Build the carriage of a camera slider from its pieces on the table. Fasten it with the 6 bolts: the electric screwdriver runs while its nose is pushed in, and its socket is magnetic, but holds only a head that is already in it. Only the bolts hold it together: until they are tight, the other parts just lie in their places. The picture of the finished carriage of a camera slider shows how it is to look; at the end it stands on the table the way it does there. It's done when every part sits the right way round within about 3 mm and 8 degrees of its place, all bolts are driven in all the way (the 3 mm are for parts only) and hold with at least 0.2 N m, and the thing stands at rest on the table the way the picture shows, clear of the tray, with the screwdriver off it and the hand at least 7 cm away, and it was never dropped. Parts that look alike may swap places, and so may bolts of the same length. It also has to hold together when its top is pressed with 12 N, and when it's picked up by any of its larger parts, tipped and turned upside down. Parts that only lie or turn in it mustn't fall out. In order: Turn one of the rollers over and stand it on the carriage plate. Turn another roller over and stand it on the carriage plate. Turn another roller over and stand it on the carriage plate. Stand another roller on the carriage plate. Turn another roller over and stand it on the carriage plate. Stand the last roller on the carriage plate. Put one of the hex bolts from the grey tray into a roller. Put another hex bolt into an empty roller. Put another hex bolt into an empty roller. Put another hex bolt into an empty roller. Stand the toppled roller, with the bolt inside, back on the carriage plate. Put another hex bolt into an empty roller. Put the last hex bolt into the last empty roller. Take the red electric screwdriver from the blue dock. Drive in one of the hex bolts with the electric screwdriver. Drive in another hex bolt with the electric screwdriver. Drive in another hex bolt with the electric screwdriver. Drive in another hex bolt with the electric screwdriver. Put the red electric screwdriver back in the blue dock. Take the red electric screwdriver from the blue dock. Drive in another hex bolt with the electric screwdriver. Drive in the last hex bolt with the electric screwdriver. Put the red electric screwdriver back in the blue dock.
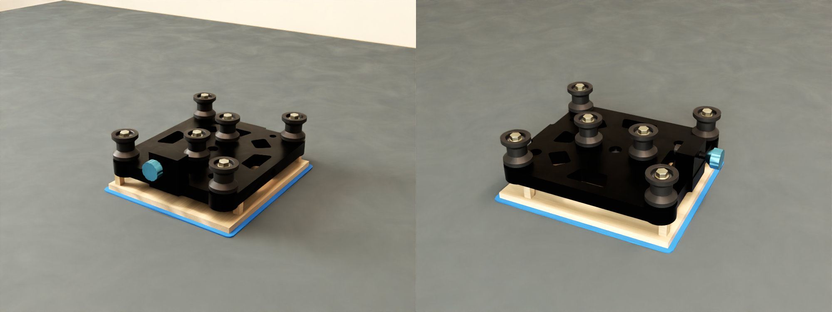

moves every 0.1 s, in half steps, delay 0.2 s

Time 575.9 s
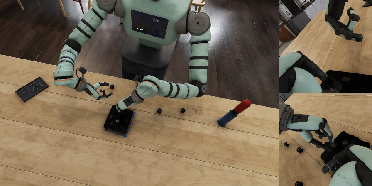C557 R477661358571539558536552422021t513516605i512563606m506537562e423653421 L494673338484598511582507557003t514472604i513451605m506462553e587658364

R502506519480476513500 L497522503493506488500
R502506519480476513500 L500518504
R502504519478476514500e508506499 L502514504497500499500
R502504521477476512500 L501508502
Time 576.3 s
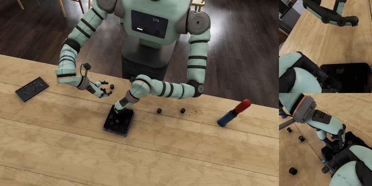C557 R476663361557553563545545422021t513516605i512563606m506537562e423652421 L493678338497600504586500552003t514472604i513451605m506462553e583657363

R502506521477476512500 L501502502500500500500t499495498
R501508522477478512500
R500506520476478510500
R500504520478478509500
